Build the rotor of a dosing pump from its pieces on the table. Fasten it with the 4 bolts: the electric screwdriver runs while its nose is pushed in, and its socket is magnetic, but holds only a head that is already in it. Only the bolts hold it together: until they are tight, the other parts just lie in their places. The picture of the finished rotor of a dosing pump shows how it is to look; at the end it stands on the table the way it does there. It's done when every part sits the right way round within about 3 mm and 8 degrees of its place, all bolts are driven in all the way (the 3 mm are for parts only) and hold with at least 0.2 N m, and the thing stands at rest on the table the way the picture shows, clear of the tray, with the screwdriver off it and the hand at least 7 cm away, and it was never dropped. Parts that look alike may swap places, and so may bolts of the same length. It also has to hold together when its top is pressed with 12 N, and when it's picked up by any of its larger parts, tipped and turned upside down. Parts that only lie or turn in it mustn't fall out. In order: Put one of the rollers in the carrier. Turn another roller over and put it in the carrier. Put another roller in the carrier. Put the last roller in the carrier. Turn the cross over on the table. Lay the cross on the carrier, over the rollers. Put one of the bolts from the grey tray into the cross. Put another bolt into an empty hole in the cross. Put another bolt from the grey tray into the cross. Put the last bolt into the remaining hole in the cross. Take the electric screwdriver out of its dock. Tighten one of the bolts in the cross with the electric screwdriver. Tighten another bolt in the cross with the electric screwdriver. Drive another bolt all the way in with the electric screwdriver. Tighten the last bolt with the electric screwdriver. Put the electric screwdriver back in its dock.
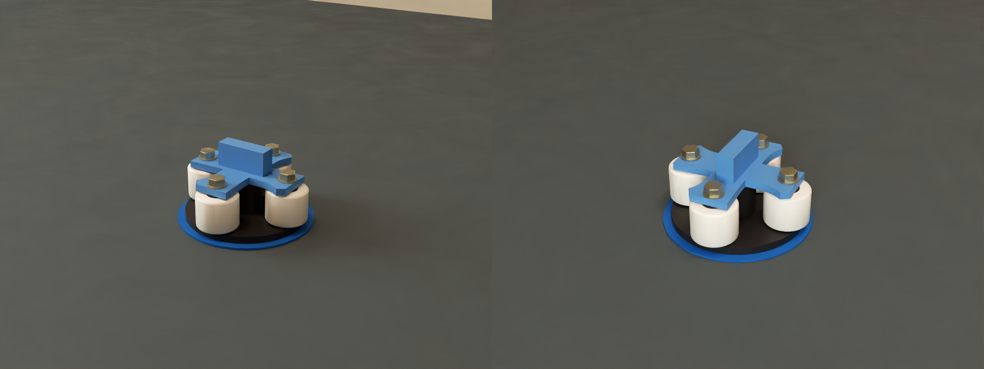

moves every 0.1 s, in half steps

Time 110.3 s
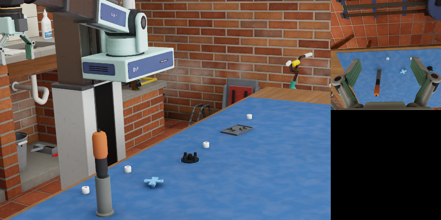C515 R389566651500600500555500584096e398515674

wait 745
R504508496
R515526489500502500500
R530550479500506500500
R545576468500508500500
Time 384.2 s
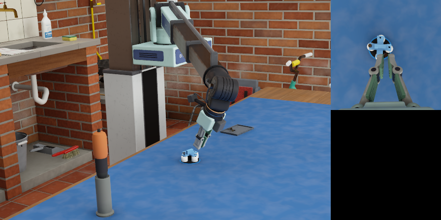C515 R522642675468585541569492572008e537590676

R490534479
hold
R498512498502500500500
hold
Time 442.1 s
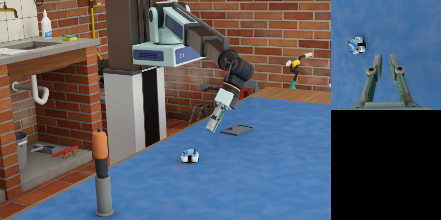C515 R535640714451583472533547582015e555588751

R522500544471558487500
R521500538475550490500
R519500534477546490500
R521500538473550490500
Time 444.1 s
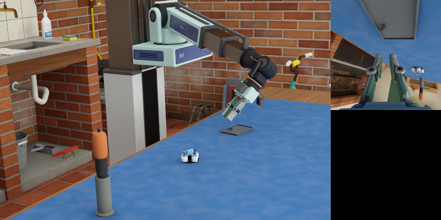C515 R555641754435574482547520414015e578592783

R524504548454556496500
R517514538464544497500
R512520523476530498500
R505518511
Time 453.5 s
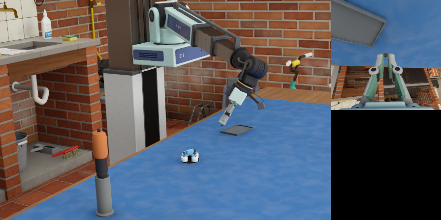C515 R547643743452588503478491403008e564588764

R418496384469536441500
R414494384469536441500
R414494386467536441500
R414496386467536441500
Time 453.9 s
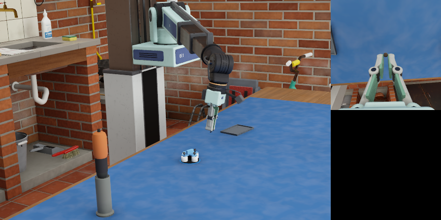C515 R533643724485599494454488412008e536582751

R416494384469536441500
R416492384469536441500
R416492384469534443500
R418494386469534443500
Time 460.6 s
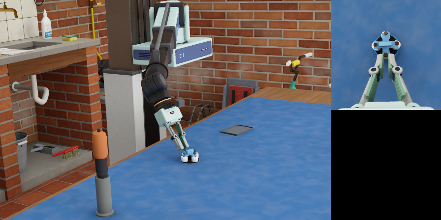C515 R508647687537584460422505438008e489594735

R500506498
hold
R500506500
R500506500
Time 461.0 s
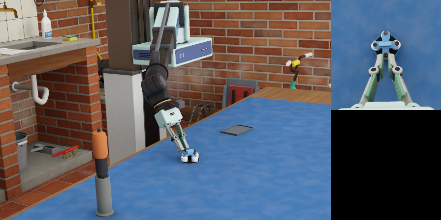C515 R508648687537584460422505438008e489595735

R500508500
hold
hold
hold
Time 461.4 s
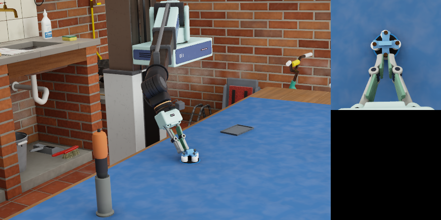C515 R508649687537584460422505438008e489595735

hold
hold
hold
hold
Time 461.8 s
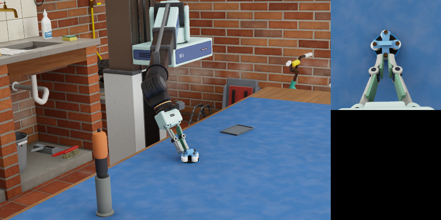C515 R508649687537584460422505438008e489595735

hold
hold
hold
hold
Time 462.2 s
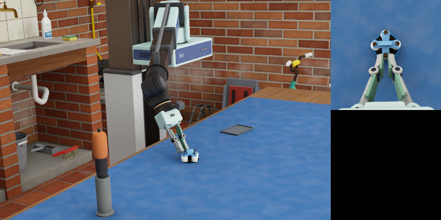C515 R508649687537584460422505438008e489595735

hold
hold
hold
hold
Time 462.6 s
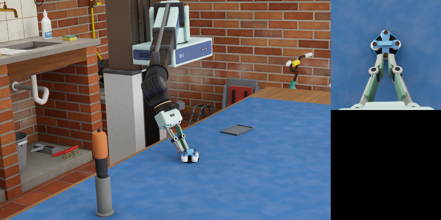C515 R508649687537584460422505438008e489595735

hold
hold
hold
hold
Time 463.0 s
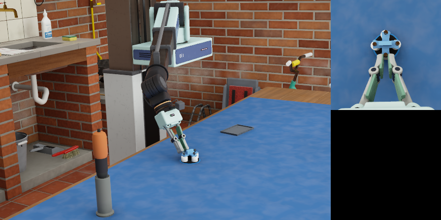C515 R508649687537584460422505438008e489595735

hold
hold
hold
hold
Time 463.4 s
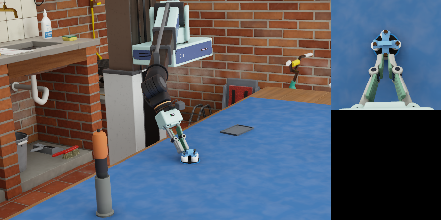C515 R508649687537584460422505438008e489595735

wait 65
R500500500500500498514
R500500500500500498504
hold
hold
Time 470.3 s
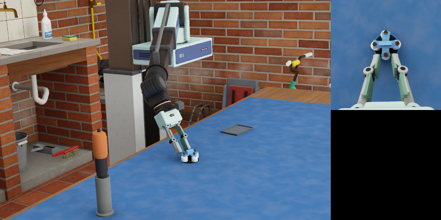C515 R508649687537584460422505438015e489596734

R498492504
R493474509
R489456513
R489444513
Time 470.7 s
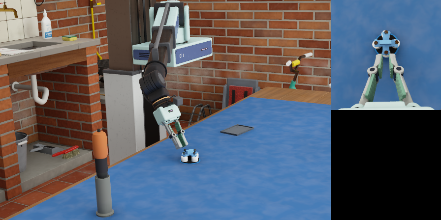C515 R506645688537584460422505438012e488592736

R493450509
R496466504
hold
hold
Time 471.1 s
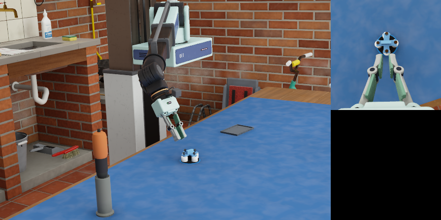C515 R506639689537584460422505438012e487587737

R500500500
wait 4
B500496500
B500487500
B501475500
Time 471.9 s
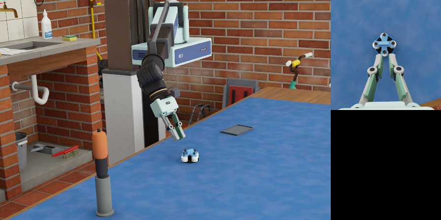C515 R504639687537584460422505438012e486587735

B501463500
B500452500
B501444501
B502438501
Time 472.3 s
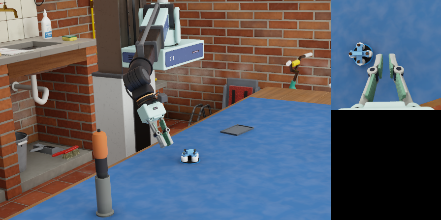C515 R493639669537584460422505438012e476587720

B501434501
B500433500
B501434500
B501437500
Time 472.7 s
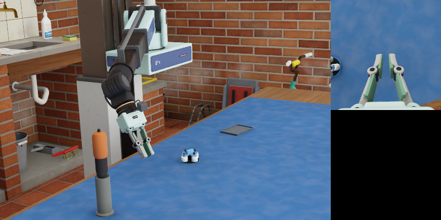C515 R478639645537584460422505438012e461587696

B501442501
B501449500
B500458500
B500469500
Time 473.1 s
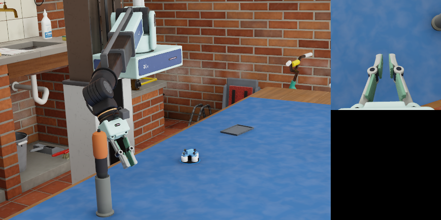C515 R467639628538584460422505438012e449587677

B501481500
hold
hold
hold
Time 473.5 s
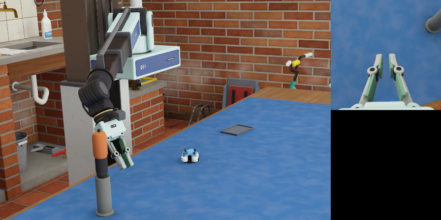C515 R465639626538584460422505438012e447587673

hold
hold
hold
hold
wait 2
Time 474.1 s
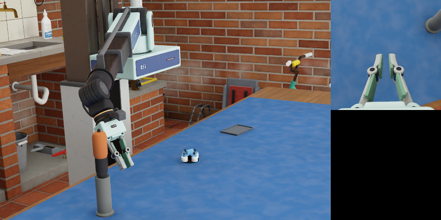C515 R465639626537584460422505438012e447587673

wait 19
R498496498500496502500
R495482491495484510500
R491462483490466517500
R488442477486448527500
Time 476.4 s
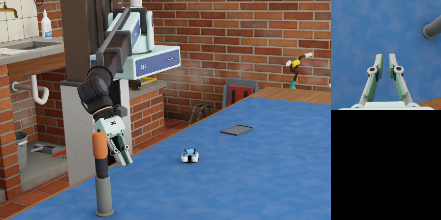C515 R464635624537585461429499429012e446584672

R487428471481436534540
R485426468481428536540
R485428465478424538540
R485434463481424536540
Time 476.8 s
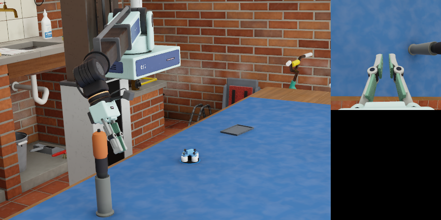C515 R462623619534588466466477409012e446572664

R487440463481422536540
R489442463483422537540
R493446465483422535521
R493448465485420533500
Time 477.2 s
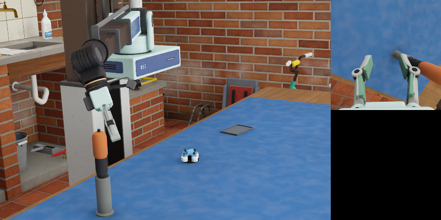C515 R461613612530591471515465408058e446562655

R493450467487420533500
R493450465487420533500
R493452465487420531500
R493454465489418529500
